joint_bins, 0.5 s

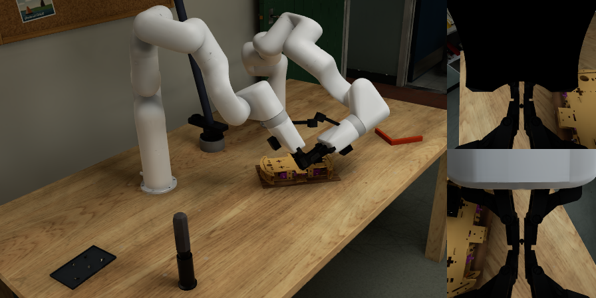R joints 54 2 -23 148 5 0 -33, 483 -85 124, 43 24 -87, 81 -53 25, 10. L joints 60 52 -56 98 96 105 27, 503 -50 133, -40 -81 -43, -81 53 -25, 6. Camera 1227 -1187 815, -63 64 -44, 73 68 -6

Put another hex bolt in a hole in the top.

117 59 116 152 41 169 183 29 129 126 127 130 126 128 127 0
